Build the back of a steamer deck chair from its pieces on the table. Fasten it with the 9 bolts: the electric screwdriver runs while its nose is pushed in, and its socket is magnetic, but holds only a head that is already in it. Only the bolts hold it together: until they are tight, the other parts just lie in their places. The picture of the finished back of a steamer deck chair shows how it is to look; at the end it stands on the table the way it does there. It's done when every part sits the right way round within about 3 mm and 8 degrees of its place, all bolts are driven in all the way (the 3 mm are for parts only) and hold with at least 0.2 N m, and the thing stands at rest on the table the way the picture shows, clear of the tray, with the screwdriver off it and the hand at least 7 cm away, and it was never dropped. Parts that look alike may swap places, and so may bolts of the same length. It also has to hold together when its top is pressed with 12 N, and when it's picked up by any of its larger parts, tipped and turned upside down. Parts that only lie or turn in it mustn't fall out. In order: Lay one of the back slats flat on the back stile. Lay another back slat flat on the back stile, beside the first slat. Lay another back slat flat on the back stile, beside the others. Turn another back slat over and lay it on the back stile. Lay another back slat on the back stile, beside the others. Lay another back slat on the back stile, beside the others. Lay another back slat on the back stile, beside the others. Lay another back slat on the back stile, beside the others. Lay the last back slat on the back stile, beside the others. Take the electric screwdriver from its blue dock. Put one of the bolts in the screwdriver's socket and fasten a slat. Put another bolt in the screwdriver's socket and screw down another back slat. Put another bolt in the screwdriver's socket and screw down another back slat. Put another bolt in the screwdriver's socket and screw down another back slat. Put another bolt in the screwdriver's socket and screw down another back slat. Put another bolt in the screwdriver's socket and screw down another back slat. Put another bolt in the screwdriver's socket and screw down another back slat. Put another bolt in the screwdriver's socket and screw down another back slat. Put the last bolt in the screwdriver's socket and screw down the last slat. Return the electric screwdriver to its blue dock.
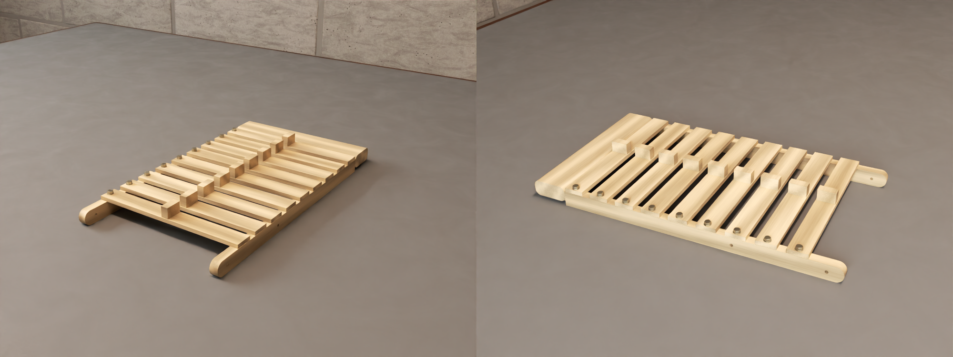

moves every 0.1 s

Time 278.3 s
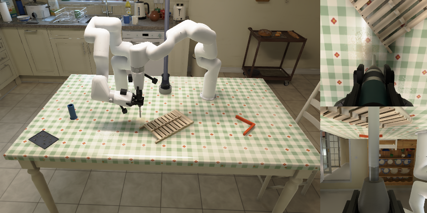C534 R472675530599517498502501600038e423581596 L469665530501600500498500400034e560590584

R500500500 L500498500
hold
hold
hold
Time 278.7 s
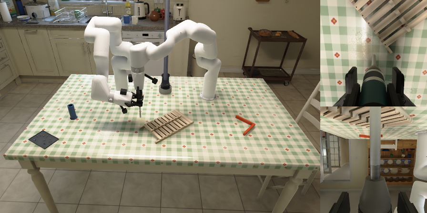C534 R472675530599517498502501600062e423581596 L469665530500600500498500400034e560590584

R495499500
R488498500
R477496499
R471495500
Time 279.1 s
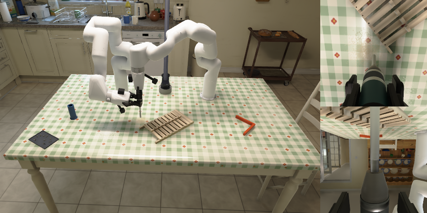C534 R467674530598517498502501600062e422581596 L469665530500600500498500400034e560590584

R467495500
R469495500
R479497500
R491498500
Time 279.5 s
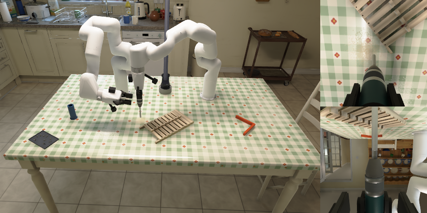C534 R454672530598517497502501600062e419581596 L469665530500600500498500400034e560590584

hold
R500500500
Le497499505
hold
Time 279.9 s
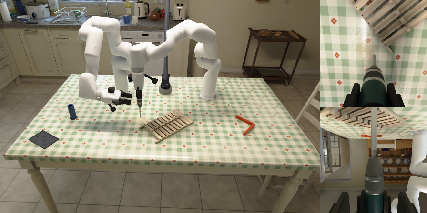C534 R454672530598517498502501600062e419581596 L469665530501600500498500400034e560590585

hold
R496498500
R491495500501500501500 L500499500
R484491499500500504500
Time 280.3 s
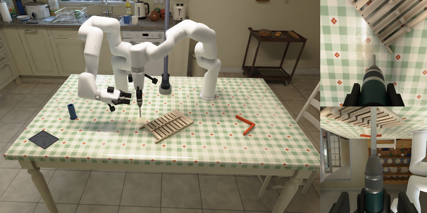C534 R452671530598518498502500600062e418581597 L469665530500600500498500400034e559590585

R480487500500499507500
R478487500500499515500
R480488500500499523500
R483489499500499529500
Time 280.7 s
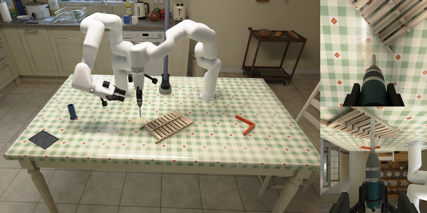C534 R444666531593538499501500600062e422578608 L469665530501600500498500400034e559590585

R485491499500500532500
R486490499500500535500
R486491499500500536500
R486490500500499536500
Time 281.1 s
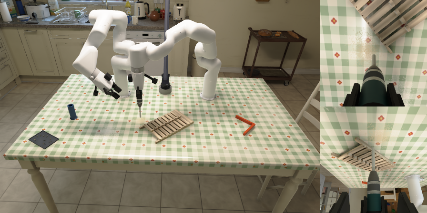C534 R437662530565576500502499600062e430577625 L469665530500600500498500400034e559590585

R486489499499499536503
R483492498499499532500
R480496495499497528492
R471503492500495520500
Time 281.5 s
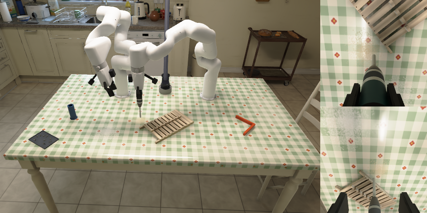C534 R429659530524597500501500600065e435578632 L469665530500600500498500400034e559590585

R466508488500493513481
R459514486500492507500
R457515484499490504489
R456516484500490503500
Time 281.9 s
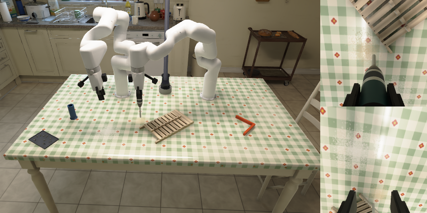C534 R413663524511599502488499599041e432577624 L469665530500600500498500400034e559590585

R456517483500490502491
R456517483499490502500
R454515483499490502492
R455514482499490502500
